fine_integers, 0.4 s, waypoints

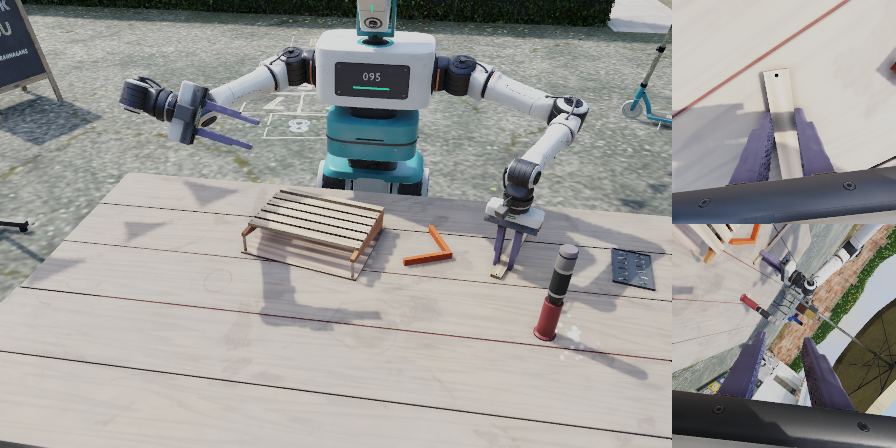R 539 -226 370, -2 96 -28, -43 24 87, 43. L 441 384 12, 0 0 -100, -40 -92 0, 25. Base. Camera 1597 128 875, -82 -13 -56, -16 99 0
53921,-22622,37012,-5329,22676,17091,4339,44061,38394,1227,-30749,6391,-48,2547,0,0,0

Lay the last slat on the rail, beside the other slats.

54070,-19003,34975,-4058,23151,18129,5045,43992,37870,5479,-30835,6972,-213,1474,0,0,0
